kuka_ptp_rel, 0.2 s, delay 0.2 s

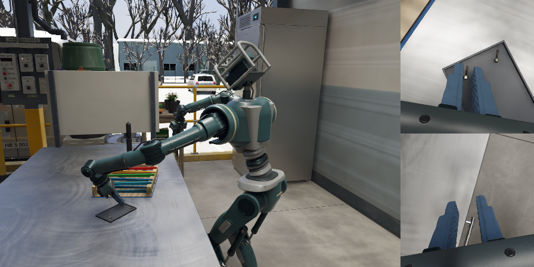R joints 103 21 -118 71 -91 62 65, 637 -156 917, 36 -10 -93, -22 -97 1, 24. L joints 49 66 -63 49 -74 100 -144, 362 518 785, -31 -48 -82, -84 54 0, 12. Torso joints 361. Base. Camera -654 1276 1387, 59 -78 -22, -80 -60 1

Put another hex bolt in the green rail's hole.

L: PTP_REL {A1 -0.12, A2 -0.13, A3 -0.03, A4 -0.17, A5 -0.01, A6 -0.14, A7 -0.12}
